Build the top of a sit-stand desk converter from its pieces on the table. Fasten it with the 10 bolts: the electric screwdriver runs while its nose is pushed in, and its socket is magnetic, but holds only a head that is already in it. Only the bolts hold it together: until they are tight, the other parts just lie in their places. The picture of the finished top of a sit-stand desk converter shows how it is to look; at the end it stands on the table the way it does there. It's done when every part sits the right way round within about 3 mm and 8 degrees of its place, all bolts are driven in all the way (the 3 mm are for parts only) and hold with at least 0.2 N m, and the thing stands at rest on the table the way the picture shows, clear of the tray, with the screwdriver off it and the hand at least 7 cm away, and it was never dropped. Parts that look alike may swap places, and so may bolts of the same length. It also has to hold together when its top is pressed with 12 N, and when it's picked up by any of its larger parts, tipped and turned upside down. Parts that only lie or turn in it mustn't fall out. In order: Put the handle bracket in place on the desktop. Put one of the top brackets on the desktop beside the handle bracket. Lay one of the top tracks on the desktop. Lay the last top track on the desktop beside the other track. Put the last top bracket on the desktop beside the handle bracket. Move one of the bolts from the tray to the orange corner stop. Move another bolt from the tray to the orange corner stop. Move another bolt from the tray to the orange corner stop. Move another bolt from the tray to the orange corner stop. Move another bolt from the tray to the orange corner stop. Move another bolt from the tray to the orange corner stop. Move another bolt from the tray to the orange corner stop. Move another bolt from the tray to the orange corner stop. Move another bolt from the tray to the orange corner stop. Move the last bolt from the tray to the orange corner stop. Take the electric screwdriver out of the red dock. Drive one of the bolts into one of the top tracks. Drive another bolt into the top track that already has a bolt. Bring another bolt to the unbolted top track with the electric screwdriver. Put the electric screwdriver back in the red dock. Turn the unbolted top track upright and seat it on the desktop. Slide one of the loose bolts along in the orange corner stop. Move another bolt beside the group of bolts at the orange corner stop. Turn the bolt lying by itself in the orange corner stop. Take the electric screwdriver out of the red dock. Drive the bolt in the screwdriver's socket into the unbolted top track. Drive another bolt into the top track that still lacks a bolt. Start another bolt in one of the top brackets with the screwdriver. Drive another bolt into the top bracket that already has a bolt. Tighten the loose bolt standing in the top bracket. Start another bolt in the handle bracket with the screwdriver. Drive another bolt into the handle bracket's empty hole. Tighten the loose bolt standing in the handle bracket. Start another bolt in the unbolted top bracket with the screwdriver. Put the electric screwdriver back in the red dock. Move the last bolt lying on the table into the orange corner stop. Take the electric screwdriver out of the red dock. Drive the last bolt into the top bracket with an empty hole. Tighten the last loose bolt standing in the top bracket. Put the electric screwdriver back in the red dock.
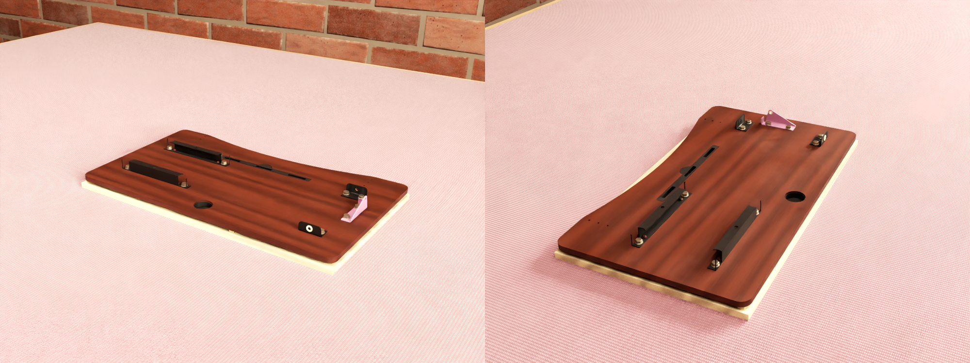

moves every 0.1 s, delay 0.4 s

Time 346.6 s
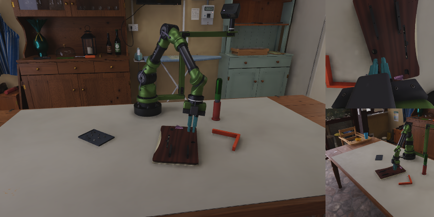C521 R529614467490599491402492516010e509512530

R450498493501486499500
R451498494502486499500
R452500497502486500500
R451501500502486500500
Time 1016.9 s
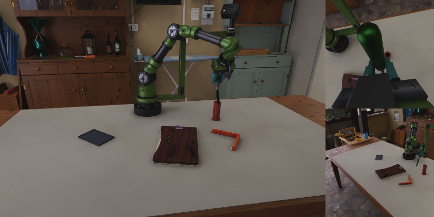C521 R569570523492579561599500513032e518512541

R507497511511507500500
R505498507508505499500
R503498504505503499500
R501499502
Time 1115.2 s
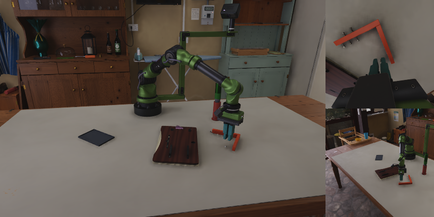C521 R571620460500600499576500435010e515536507

R499500498
R495501493500499500500
R492503489500498500500
R491505489500497500500
R493507491
R497512495
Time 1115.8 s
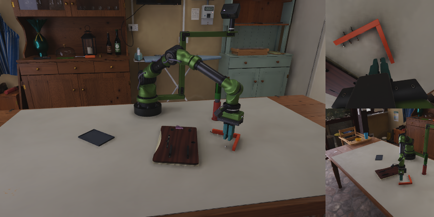C521 R571620460500600499576500435010e515536507

R499514499
R500511500
R500508500
R500507500
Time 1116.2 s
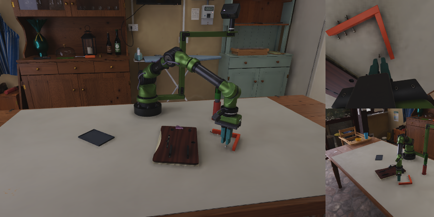C521 R568623456500600499578500437010e513538505

R500505500
hold
R500500500500500500497
hold
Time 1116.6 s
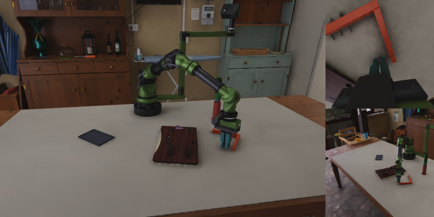C521 R567627455500600499578500437010e514540504

hold
hold
hold
hold
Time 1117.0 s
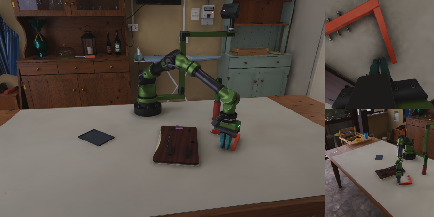C521 R567628455500600499578500437010e514541503

hold
hold
hold
Re503498503
hold
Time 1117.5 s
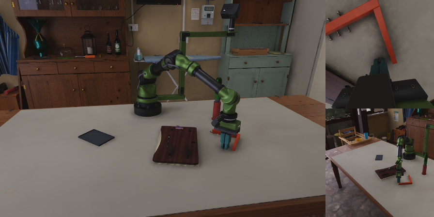C521 R567628456500600499578500437006e514541503

hold
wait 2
R500497500
R500492500
R501489500500502500500
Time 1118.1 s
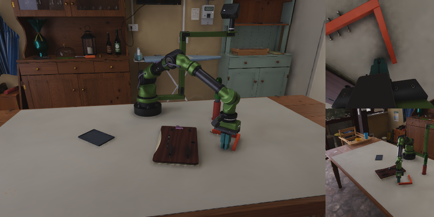C521 R567628456500600499578500437006e515540504

R501488500500506500500
R501490501500510500500
R501492502500513500500
R501494502500515500500
R502495501500517500500
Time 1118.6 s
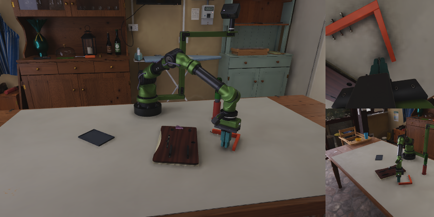C521 R568625456500600499577500436006e514539505

R502496502500518500500
R502496502500518500500
R502497502500518500500
R503497502500518500500
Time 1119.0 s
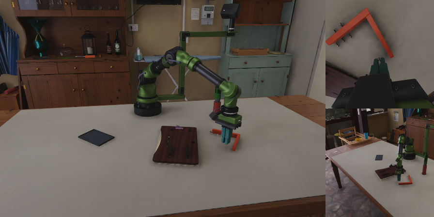C521 R568621456500600499564499423006e515537506

R503498502500518500500
R502499502500518500500
R501499502500518500500
R502500502500517500500
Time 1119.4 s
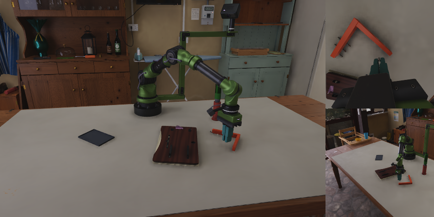C521 R569620457500600499540499408006e516536508

R502501502500517500500
R502501502500518500500
R502501502500518500500
R502501502500518500500
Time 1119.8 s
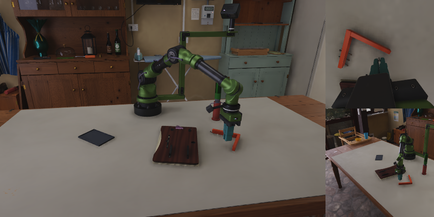C521 R570619458500600499513499401006e517535509

R502502502500518500500
R501503501500517500500
R501504501500515500500
R502504502500513500500
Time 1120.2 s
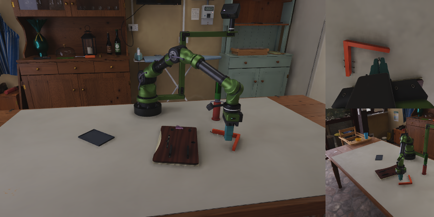C521 R571619458500600499486499401006e519535510

R501504502500509500500
R500505501500506500500
R500504500
R500502499500501500500
